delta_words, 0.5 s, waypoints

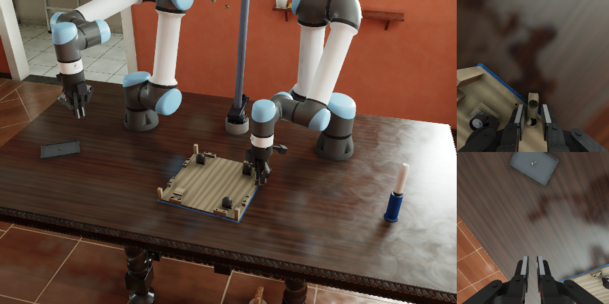R -508 799 1431, 0 100 0, 70 0 71, 11. L 120 1035 1370, 0 100 0, 36 0 -93, 24. Camera 1075, 0 56 83, 100 -1 0

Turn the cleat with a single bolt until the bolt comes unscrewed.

R right 0 tipaway 0 L left 1 up 1 ccw 5 close 5
